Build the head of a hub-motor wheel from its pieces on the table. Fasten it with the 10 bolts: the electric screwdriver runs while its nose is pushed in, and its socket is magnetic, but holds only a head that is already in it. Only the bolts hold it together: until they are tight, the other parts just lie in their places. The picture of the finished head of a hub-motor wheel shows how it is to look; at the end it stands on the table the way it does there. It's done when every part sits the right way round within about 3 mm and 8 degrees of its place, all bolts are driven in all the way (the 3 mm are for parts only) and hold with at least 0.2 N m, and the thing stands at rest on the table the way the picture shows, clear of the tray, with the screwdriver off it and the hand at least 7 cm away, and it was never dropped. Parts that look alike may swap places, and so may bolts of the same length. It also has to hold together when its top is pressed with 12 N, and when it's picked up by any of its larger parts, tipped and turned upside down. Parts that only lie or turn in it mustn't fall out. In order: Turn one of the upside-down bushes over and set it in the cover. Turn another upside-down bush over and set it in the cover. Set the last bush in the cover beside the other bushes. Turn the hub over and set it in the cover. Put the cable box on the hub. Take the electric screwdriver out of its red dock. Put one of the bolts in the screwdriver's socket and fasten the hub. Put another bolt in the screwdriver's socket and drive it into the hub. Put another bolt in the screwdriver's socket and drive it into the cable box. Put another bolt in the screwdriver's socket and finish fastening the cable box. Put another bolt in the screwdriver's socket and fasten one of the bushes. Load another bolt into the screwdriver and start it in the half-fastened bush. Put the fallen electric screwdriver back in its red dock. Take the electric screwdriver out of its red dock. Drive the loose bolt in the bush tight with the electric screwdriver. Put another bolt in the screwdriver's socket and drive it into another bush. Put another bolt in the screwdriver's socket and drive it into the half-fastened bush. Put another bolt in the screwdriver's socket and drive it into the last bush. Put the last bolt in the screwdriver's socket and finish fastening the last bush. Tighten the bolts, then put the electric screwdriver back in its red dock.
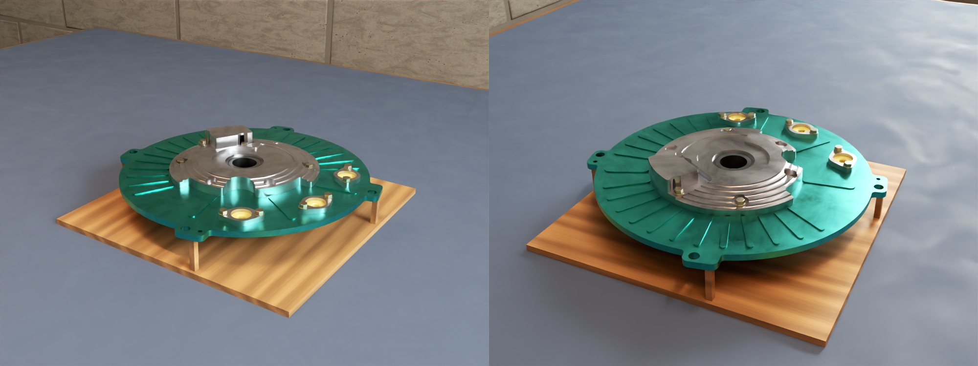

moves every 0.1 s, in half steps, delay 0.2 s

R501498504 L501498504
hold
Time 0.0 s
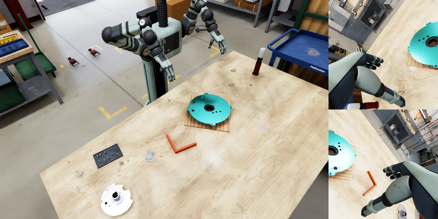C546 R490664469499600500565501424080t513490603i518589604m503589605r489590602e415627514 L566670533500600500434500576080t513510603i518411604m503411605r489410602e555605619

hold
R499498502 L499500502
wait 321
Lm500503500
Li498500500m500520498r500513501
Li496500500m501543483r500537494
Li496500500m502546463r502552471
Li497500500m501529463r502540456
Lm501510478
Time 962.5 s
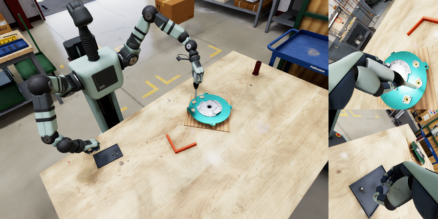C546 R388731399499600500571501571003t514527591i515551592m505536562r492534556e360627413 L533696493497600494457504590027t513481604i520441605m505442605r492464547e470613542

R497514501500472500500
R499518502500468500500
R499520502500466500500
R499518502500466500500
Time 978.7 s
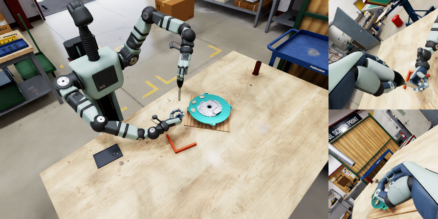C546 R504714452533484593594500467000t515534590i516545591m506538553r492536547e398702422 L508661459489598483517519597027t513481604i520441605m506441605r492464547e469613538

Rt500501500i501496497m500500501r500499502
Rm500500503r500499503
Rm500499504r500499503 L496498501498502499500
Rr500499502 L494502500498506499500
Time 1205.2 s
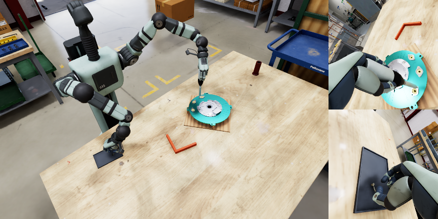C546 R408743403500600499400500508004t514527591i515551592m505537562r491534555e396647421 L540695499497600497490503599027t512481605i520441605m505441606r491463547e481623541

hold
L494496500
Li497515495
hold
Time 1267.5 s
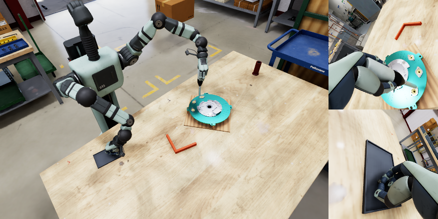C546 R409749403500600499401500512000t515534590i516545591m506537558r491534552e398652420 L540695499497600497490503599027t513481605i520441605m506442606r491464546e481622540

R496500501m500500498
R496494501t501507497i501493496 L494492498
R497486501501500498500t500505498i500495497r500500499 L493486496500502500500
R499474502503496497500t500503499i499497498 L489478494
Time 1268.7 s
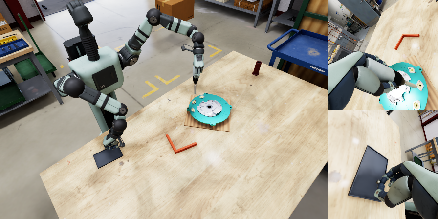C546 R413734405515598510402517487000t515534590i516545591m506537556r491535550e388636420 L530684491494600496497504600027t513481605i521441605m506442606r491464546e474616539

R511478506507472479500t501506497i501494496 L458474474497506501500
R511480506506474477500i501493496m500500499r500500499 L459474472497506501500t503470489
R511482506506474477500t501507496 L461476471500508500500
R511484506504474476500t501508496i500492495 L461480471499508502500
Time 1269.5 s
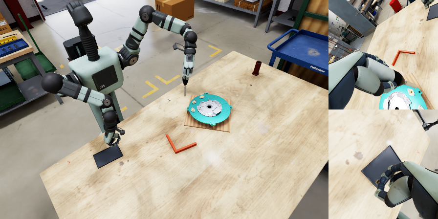C546 R420726409538588528424547456000t515535590i517545591m506537555r491535549e372628417 L515676479492600495507506600027t514481605i521441605m506442606r491464546e466610536

R513486506500476473500r500501499 L463480473497508501500
R510488508500478473500m500500499r500501499 L463482471497506501500
R508488509499480472500 L463484471497506501500
R510488508497480472500 L463482471497508501500
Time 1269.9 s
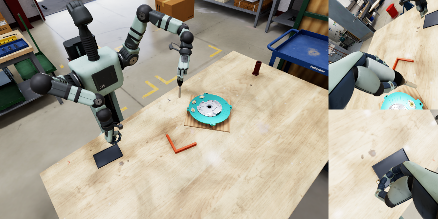C546 R423722411548579537444561444000t515535590i516545591m506538553r491536547e362626414 L508672473490599494513507599027t514481605i521441605m506442606r491464546e463609535

R514488509497480472500 L465480472499508502500
R514490509497480472500 L466480470499508502500
R514492509497480472500 L464482469497508501500
R514492509495482469500 L459484470497508501500
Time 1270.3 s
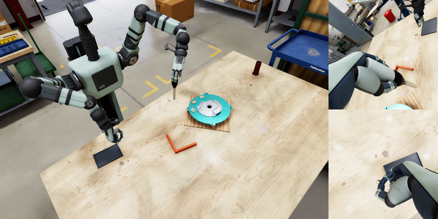C546 R427720413558569544467569435000t515535590i516545591m506538553r491536547e353628411 L500669467489599494519508598027t514481605i521441605m506442606r491464546e461608533

R514492509495484469500 L459484472497508501500
R514492509495484469500 L458484474497508501500
R514492509493484468500 L460484474497508501500
R513490511493484468500 L463484473497508501500
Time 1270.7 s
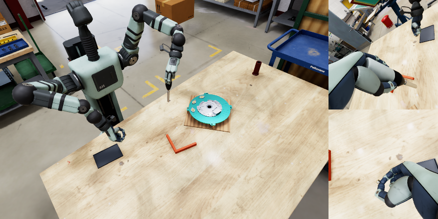C546 R431718415566556550493571430000t515535590i516545591m506538553r491536547e344633408 L492666460487599493525510596027t514481605i521441605m506442606r491464546e458607530

R515490513493486468500 L465484472497508501500
R517490512492488468500 L465486472497508501500
R517490512492490468500 L464486474497506501500
R517492512494490467500 L463484473497506501500
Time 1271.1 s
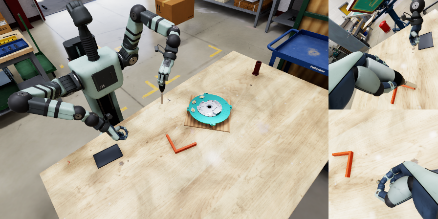C546 R434715417571543555517566427000t515535590i516545591m506538553r491536547e337640404 L484663453486599493531511595027t514481605i521441605m506442606r491464546e456606528

R515492511492490466500 L461484471497508501500
R516492509492492468500 L461486471499508502500
R515492511492494468500 L463486473497508501500
R517492512490494465500 L464484474497508501500
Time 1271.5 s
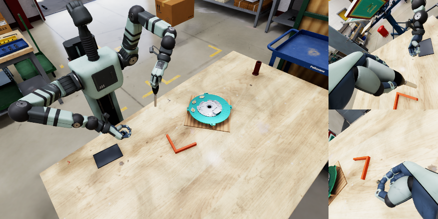C546 R439713420576528559538554425000t515535590i516545591m506538553r491536547e332650401 L475661446485598492536513593027t514481605i521441605m506442606r491464546e455606525

R517494514490494465500 L463484473497508501500
R517494514490496465500 L463486473497508501500
R517494514490498465500 L464486474497508501500
R518494514490500465500t502510495 L466484474497506503500
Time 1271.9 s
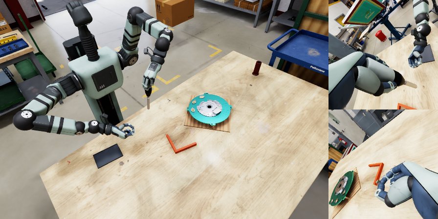C546 R443711422578512561553538424000t515535590i516545591m506538553r491536547e333661398 L467658439483598492541514590027t514481605i521441605m506442606r491464546e454606522

R520492515490500465500 L469484477497506501500
R520490515492500468500 L472486482497506501500
R518492514493500470500 L477490486
R516494516494502475500 L484492491497502501500
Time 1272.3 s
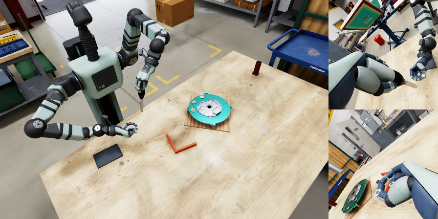C546 R447710424579496561561517423000t515535590i516545591m506538553r491536547e339673396 L460655433482598491546516588027t514481605i521441605m506442606r491464546e453607519

R514496515494502479500 L491494495
R513496513496502486500 L496496501500502500500
R510496508498502493500
hold
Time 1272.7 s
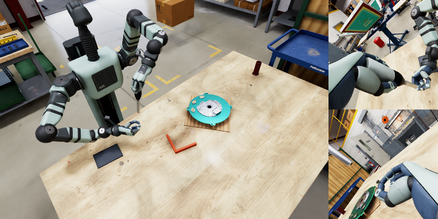C546 R451708427578486561562503422000t515535590i516545591m506538553r491536547e346683396 L457654431481598491547517587027t514481605i521441605m506442606r491464546e453607517

hold
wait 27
L499500502
L499506502
L497514501498502499500
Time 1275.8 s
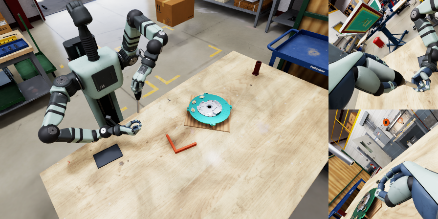C546 R452708427578484561561501421000t515535590i516545591m506538553r491536547e348685396 L457654431481598491547517586027t514481605i521441605m506442606r491464546e453608517

L498520499498504499500
L498526499498504499500
L500528500498504499500
L499524502498504499500
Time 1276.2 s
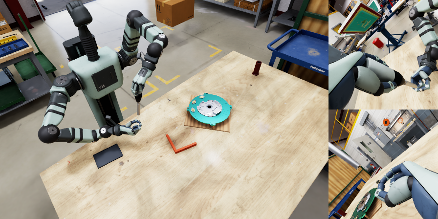C546 R452708427578484560561501421000t515535590i516545591m506538553r491536547e348685396 L457659430481598491549518585027t514481605i521441605m506442606r491464546e453608515

L497520501500504500500e502508482
L497514501500504500500
L498508499
hold
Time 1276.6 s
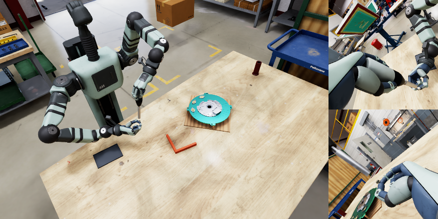C546 R452708427578484561561501421000t515535590i516545591m506538553r491536547e348685396 L457664430481598491552518584027t514481605i521441605m506442606r491464546e453609513

hold
hold
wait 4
Ri502489492
hold
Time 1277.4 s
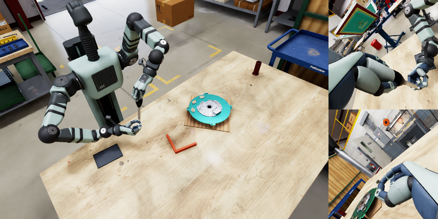C546 R452708427578484560561501421000t515535590i516545591m506538553r491536547e348685396 L457665429481598491552518583027t514481605i521441605m506442606r491464546e453609512

Rt502509495
hold
hold
hold
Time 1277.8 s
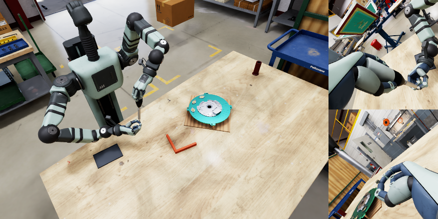C546 R452708427578484560561501421000t515535590i517545591m506538553r491536547e348685396 L457665429481598491552518583027t514481605i521441605m506442606r491464546e453609512

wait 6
Rt502509495
hold
hold
hold
hold
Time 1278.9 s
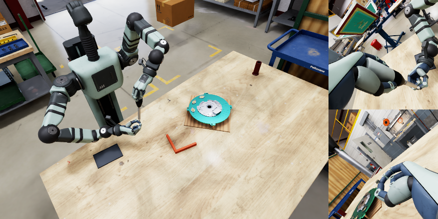C546 R452708427578484561561501421000t515535590i517545591m506538553r491536547e348685396 L457665429481598491552518583027t514481605i521441605m506442606r491464546e453609512

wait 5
L499498504
L500504506
L499510508
L498514508
L496512505
L499508502
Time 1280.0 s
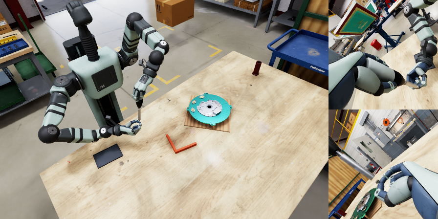C546 R452708427578484561561501421000t515535590i517545591m506538553r491536547e348685396 L457667430481598491552518583027t514481605i521441605m506442606r491464546e453609512

L499504502
hold
L497498503
L495498503
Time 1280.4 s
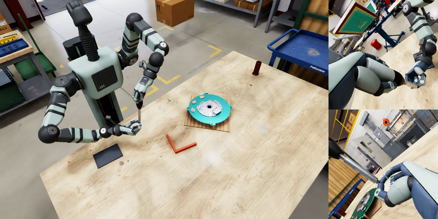C546 R452708427578484560561501421000t515535590i517545591m506538553r491536547e348685396 L456669430481598491552518583027t514481605i521441605m506442606r491464546e452610511

hold
L496498501
L496498501499502497500
Rt503509495 L494498500499506496500t504469489
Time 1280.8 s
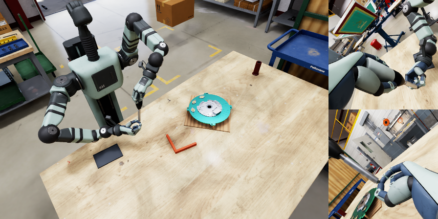C546 R451708427578484561561501421000t515535590i517545591m506538553r491536547e348685396 L456669430481598491552518583027t513481605i521441605m506442606r491464546e452609511

L492496498502512494500
L491496495504514493500
L491496495504514493500
L489496496502514494500
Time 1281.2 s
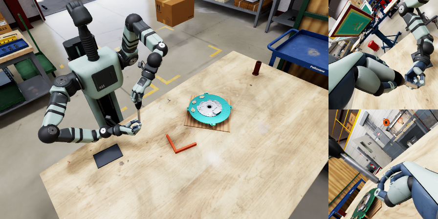C546 R451708427578484560561501421000t516535590i517545591m506538553r491536547e348685396 L455669429484599493558515580027t514481605i521441605m506442605r491464546e452610510

L489496496502512494500
R499498504 L490496497504512493500
L492496498504512495500
L496496499501508498500t502470489
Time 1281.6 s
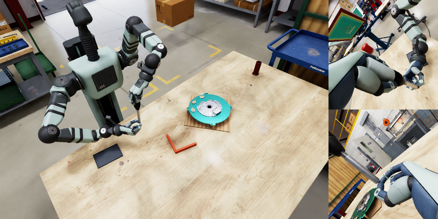C546 R451708427578484560561501421000t516535590i517545591m506538553r491536547e348685396 L453669427489599497566509574027t514481605i521441605m506442605r491464546e452612506

hold
hold
hold
hold
hold
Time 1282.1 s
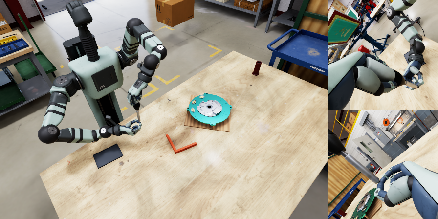C546 R451708427578484560561501421000t516535590i517545591m506538553r491536547e348685396 L452669427491600499570507571027t514481605i521441605m506442605r491464546e453613504

hold
hold
Rt502509495
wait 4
Lt501470488
hold
Lt501470489
Lt502470489
hold
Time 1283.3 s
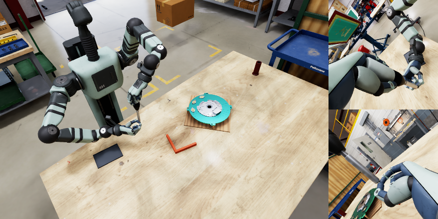C546 R451708427578484560561501421000t516535590i517545591m506538553r491536547e348685396 L452669427491600499570507571027t514481605i521441605m506442606r491464546e453613504

hold
hold
hold
hold
Lt503470489
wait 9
Rt501507497i501490493
Rt500503499i500496498
Rt500499500i501500500
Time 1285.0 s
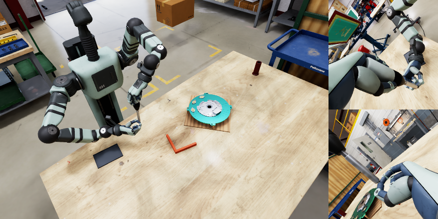C546 R451708427578484560561501421000t516535590i517545591m506538553r491536547e348685396 L452669427491600499570507571027t513481605i521441605m506442606r491464546e453613504

Ri500501500
Rt500499500
Rt500499500i500502500
Rt500497500i500503500 Lm498515494
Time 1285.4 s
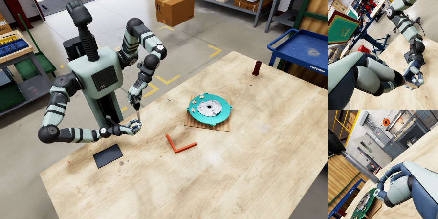C546 R451708427578484561561501421000t516534590i517546592m506538553r491536547e348685396 L452669427491600499570507571027t513481605i521441605m506442606r491464546e453613504

Rt500492500i500507500m500499502r500499502
Rt499492500i499509500m500499506r500499504
Ri498506500m500498506r500499504
Ri499502500m500500505r500499505
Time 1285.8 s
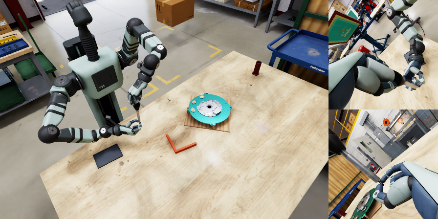C546 R451708427578484561561501421002t516529590i517551591m506537554r491536548e348685396 L452669427491600499570507571027t513481605i520441605m504442606r491464546e453613504

Rt499499500i499499500m500500504r500499504
Rr500499504
hold
hold
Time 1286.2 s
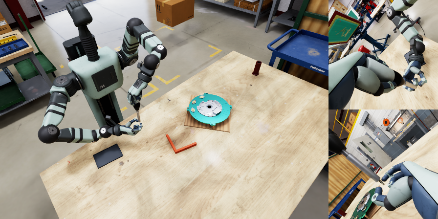C546 R451708427578484561561501421008t515525590i515554591m506536561r491534554e348685396 L452669427491600499570508571027t513481605i520441605m504442605r491464546e453613504

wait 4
Lm501514494
hold
hold
hold
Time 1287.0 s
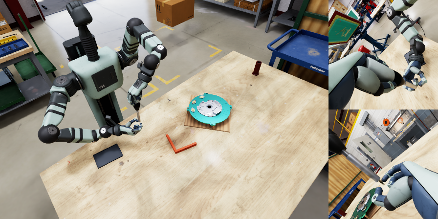C546 R451708427578484561561501421008t515525590i515554591m506536562r491534555e348685396 L452669427491600499570508571027t513481605i520441605m505442606r491464546e453613504

R497500501 L501494504
R494500498 L502492507
R491500495 L508488513500498500500
R487500494 L516486522500496500500
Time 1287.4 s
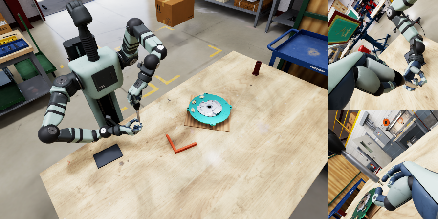C546 R451708427578484561561501421008t515525590i515554591m506536562r491534555e348685396 L452668427491600499570507571027t513481605i521441605m506442606r491464546e453613505

R482498490497500501500 L530488531500494500500
R480496485497498503500e468488500 L543490537501494498500
R478494482494498506500 L555494543501492498500
R476492484493500508500 L562500550500490500500
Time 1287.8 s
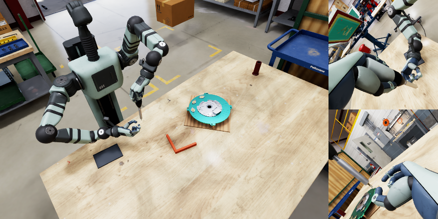C546 R448708425578486561562501421008t515525590i515554591m506536562r491534555e343683396 L458666431491600499567507574027t513481605i521441605m506442606r491464546e455611509

R477488486492500512500 L567504553500490500500
R478486484489500513500 L571504555501490498500
R480484485487500513500 L569506554503490499500
R481482487489500513500 L564508555503490499500
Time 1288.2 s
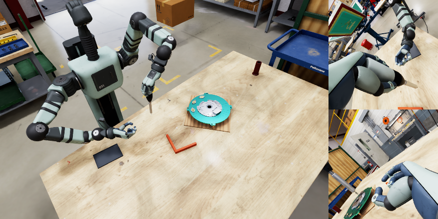C546 R444707421578493562562501421008t515525590i515554591m506536562r491534555e336678396 L470667440491600498563507578027t513481605i521441605m506442606r491464546e458610514

R485482489489500515500 L560510553500490500500
R484482491489500515500 L560508553500490500500
R484482491489500513500 L560510553501490498500i497514496
R485484489489500513500 L561512551501490498500
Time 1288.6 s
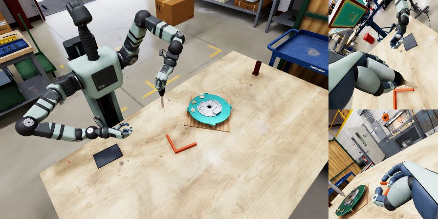C546 R440704418579507561562501421008t515525590i515554591m506536562r491534555e328670398 L485669452492600498556506582027t513481605i521441605m506442606r491464546e463610521

R484484491489500515500 L561512551501490498500
R485484493489500515500 L563510552503490499500
R486484491489498513500 L564510550503490499500
R486482491489498513500 L566512549500490500500
